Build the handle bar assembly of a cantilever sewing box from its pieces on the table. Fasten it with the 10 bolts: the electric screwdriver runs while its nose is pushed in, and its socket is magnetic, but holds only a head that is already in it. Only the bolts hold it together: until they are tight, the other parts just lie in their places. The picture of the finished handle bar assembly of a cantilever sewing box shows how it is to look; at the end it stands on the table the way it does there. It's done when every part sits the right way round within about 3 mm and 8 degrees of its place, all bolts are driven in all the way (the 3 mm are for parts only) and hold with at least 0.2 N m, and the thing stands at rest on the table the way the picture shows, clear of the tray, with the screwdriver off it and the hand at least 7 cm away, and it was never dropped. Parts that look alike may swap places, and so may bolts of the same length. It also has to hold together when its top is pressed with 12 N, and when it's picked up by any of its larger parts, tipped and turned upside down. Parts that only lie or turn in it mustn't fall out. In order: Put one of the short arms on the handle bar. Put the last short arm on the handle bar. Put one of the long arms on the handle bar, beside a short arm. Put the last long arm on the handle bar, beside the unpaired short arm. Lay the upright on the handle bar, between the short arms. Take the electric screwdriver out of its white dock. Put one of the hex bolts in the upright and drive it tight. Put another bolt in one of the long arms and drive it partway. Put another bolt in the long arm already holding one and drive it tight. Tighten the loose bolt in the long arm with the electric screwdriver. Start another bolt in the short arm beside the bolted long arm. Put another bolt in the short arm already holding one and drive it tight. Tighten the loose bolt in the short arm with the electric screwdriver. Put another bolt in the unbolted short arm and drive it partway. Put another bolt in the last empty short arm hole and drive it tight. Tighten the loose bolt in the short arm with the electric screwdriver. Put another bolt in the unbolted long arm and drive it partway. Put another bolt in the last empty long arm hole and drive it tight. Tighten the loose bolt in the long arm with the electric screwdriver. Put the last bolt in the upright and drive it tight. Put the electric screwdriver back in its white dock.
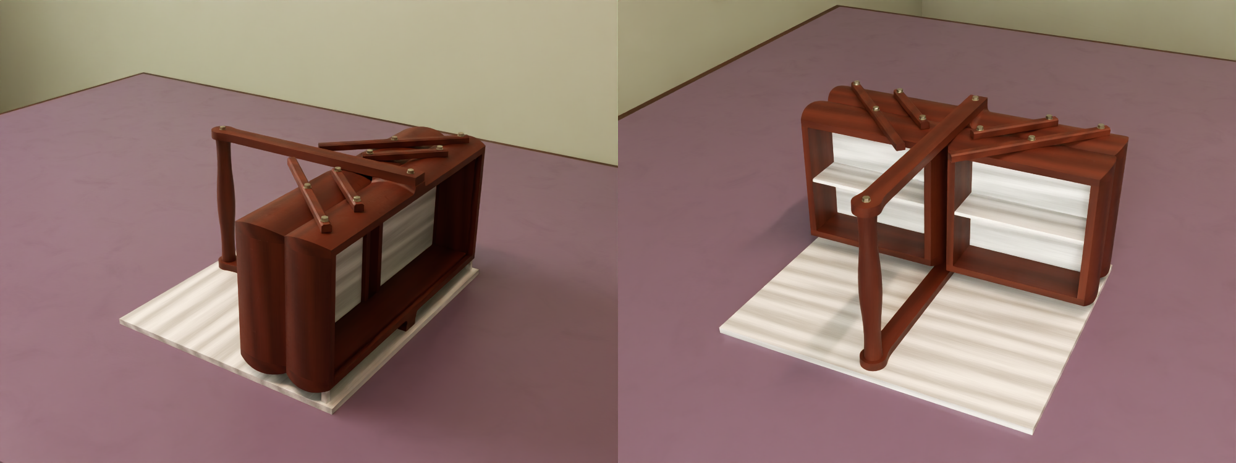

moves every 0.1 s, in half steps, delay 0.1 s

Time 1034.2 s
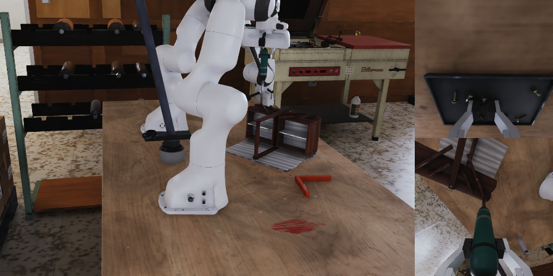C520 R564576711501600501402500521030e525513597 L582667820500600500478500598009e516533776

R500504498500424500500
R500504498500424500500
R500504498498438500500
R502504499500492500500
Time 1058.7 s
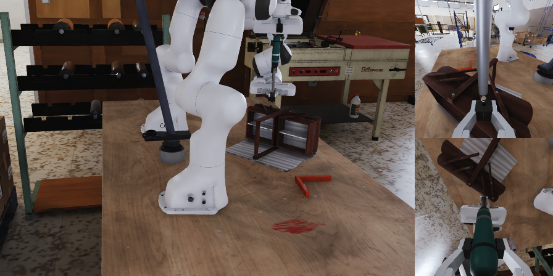C520 R574561705501600500401500512030e526512594 L574615705487514402401500513002e505515755

R500506500500536500500
R500504500500538500500
R500504500500530500500
R500506500
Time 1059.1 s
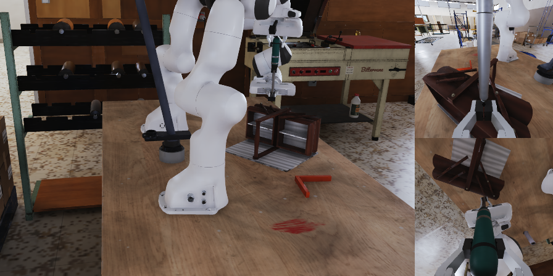C520 R574563705501600500408500539030e526512595 L574615705487514402401500513002e505515755

R500506500500520500500
R500506500500548500500 L500498500
R500504500498556500500
R500504500500506500500
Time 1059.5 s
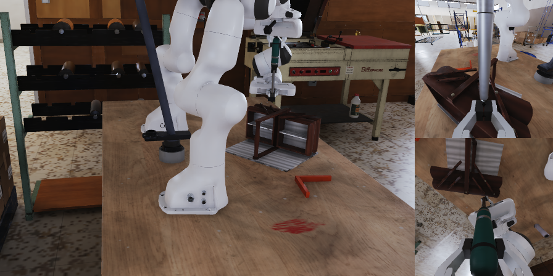C520 R574563705501600500419500558030e526512595 L574615705487514402401500513002e505515755

R500506500500452500500
R500504500500426500500
R500504500498422500500
R500504498500422500500
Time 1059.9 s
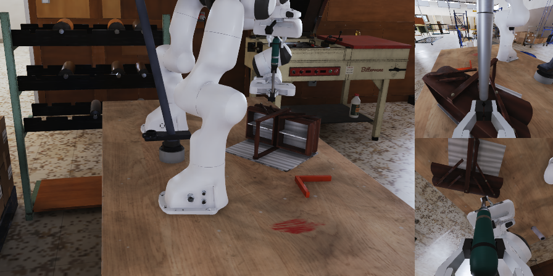C520 R574563705501600500409501542030e526512595 L574615705487514402401500513002e505515755

R500506498500424500500
R500504498498424501500
R500504498498434500500
R500504498498486500500
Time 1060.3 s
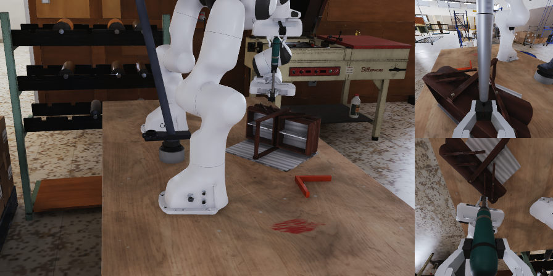C520 R574563705501600501401501486030e526512594 L574615705487514402401500513002e505515755

R500504498498544500500
R500504498498572501500
R500504498498578501500
R500504500498578500500
